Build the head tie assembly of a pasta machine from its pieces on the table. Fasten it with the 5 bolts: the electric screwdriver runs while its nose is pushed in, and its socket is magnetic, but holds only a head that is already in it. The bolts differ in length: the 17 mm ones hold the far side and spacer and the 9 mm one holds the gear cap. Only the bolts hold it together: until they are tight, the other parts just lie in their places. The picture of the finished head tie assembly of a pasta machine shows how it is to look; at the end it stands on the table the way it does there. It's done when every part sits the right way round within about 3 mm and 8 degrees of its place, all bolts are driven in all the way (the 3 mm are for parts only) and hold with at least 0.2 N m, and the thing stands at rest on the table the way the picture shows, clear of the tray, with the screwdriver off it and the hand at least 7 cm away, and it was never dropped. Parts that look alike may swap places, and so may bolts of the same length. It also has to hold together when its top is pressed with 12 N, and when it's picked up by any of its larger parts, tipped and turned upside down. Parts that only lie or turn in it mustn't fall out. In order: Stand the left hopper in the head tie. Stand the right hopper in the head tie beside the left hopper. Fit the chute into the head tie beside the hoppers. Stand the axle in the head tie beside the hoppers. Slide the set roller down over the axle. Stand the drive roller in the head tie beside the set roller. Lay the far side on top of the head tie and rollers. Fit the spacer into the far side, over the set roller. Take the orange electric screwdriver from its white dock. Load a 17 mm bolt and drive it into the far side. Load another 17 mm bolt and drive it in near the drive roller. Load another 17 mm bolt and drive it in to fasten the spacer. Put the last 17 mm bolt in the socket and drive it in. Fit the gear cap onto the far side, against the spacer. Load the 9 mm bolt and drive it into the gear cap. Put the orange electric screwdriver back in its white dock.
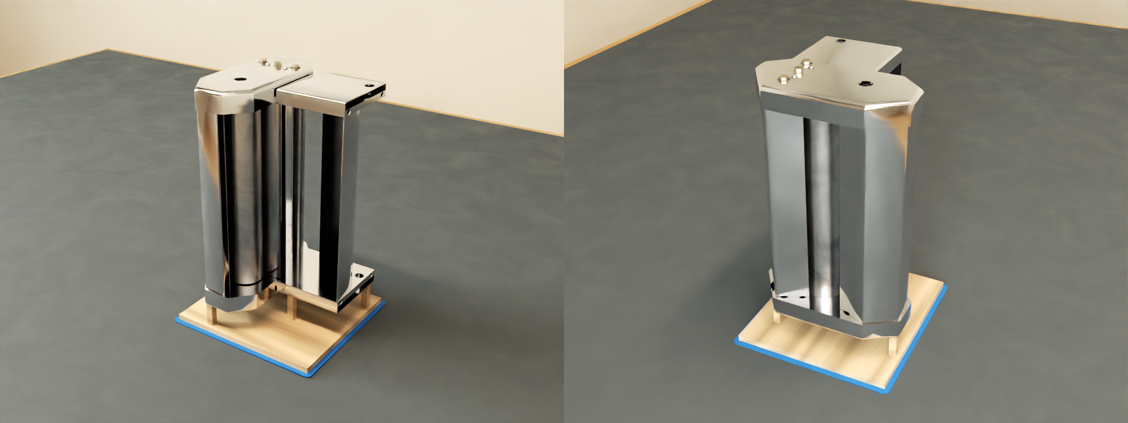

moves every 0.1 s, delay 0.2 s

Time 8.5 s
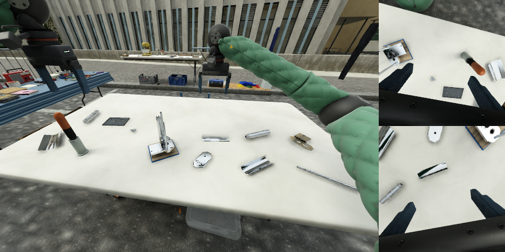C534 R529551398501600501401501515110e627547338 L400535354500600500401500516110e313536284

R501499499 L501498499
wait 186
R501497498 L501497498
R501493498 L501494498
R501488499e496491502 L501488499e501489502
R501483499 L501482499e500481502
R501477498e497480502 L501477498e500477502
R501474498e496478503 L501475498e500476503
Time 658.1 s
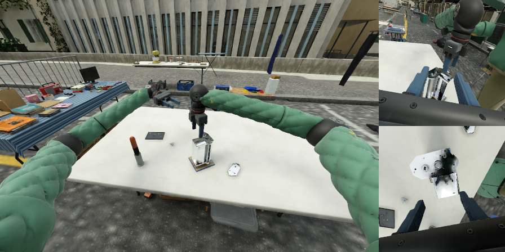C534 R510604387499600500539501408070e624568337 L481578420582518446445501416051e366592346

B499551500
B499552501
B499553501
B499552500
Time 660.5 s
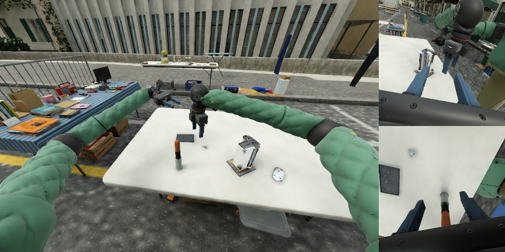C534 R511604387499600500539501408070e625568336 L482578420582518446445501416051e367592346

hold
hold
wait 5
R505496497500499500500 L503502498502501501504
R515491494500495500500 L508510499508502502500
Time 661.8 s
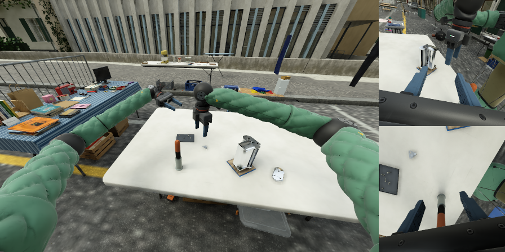C534 R517600385499600500546500411070e631567333 L485583420580526446442510419055e370592348

R519488493500493500500 L523538501527515507500
R509492497 L524534503526517507500
L525539503525519508505
L525538504524521508500
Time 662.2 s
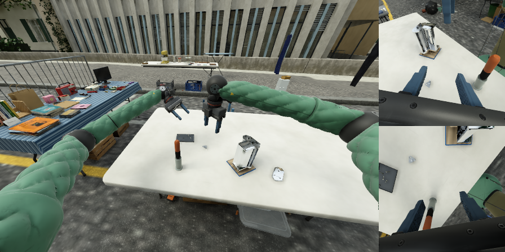C534 R529593381499600500558501419070e641557327 L494600421566554448426533441058e379590354

L524538503522522509503
L525537502520523510500
L525534502518524510503
L524536503516526510500
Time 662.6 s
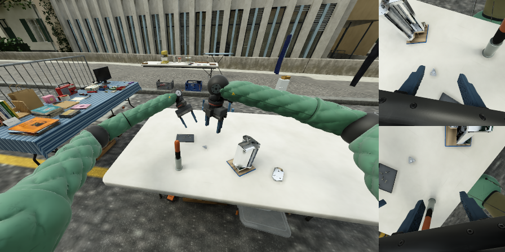C534 R529593381499600500558500419070e641557326 L505618423542578454409538481066e392589360

L523536504514527511500
L524535504512528512500
L523533503509527512500
L520527503507524511500
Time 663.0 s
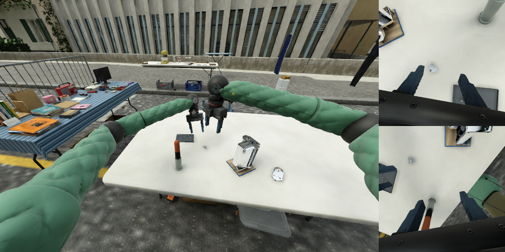C534 R529593381499600500558501419070e641557326 L515634425513592464406523525069e409587366

L517521502505520510504
L512514500503514507500
L506507500502508504500
L501502500501503502497
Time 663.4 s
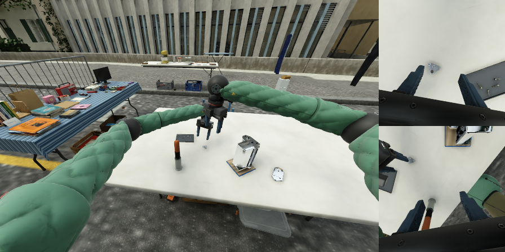C534 R529593381499600500558501419070e641557326 L524648427485595474420504560069e428585369

hold
hold
hold
L500499498
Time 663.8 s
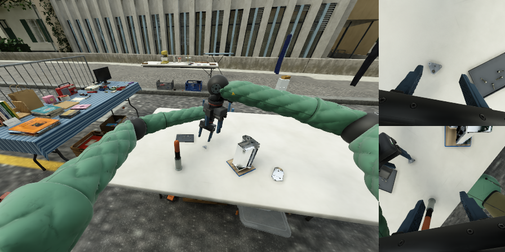C534 R529593381499600500558501419070e641557326 L526650428479595477425499566070e433584370

hold
hold
hold
hold
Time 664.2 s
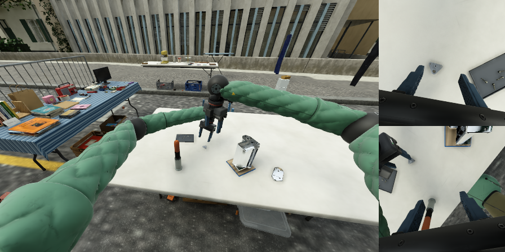C534 R529593381499600500558501419070e641557326 L526650427479595477425500566070e433584369

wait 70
L499500498502501498491
L501507495507502493500
L502514491513503488486
L502519489515503486500
L502522490513503488500
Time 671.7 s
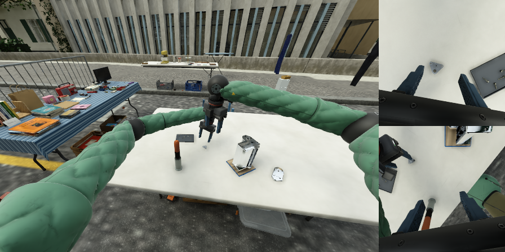C534 R529593381499600500558501419070e641557326 L527652427483597482426500567066e429585369

L502521494507502493500
L501517497502500497500
L500512498501500499500
L500509498
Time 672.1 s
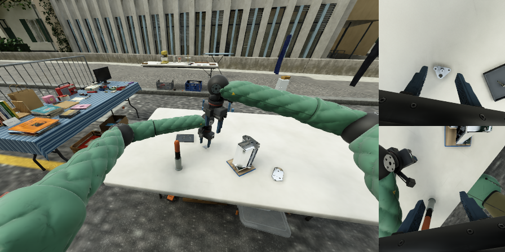C534 R529593381499600500558501419070e641557326 L529661423499600500428500570056e417592366

L499506498
L499504499
hold
hold
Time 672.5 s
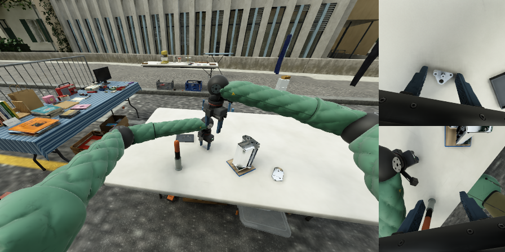C534 R529593381499600500558501419070e641557326 L528666423500600501429500570056e416594365

hold
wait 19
L500499499
L500501499
L500502499
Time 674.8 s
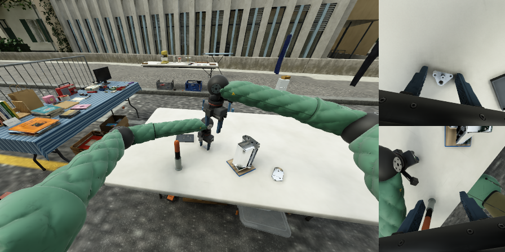C534 R529593381499600500558501419070e641557326 L528667423500600501428500570056e416595365

L499502499
L499502499
L499498499
hold
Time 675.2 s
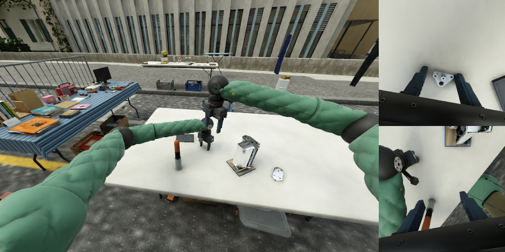C534 R529593381499600500558501419070e641557326 L529668423500600500429500570056e417595365

hold
hold
hold
hold
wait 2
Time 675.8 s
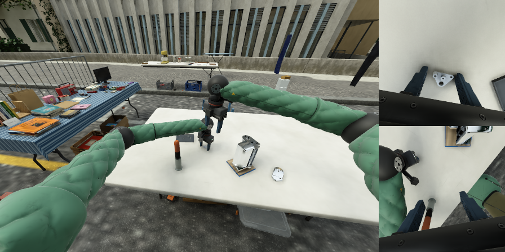C534 R529593381499600500558501419070e641557326 L528668423500600501429500570056e417595365

hold
L499499499500500500460
L499499499500500500460
L499499499500500500460
L499499499500500500490
L499499499500500500490
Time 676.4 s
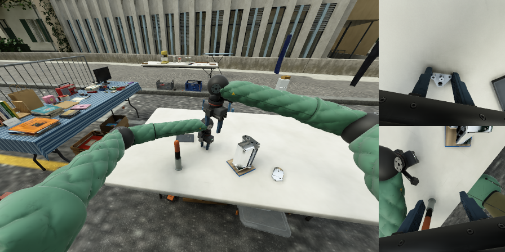C534 R529593381499600500558501419070e641557326 L528668423500600500428500570039e417595365

L499499499500500500490
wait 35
R499499499500500500503
R500497502501496503500
R502495507502490506497
R504493512503484510500
R504490517504479514493
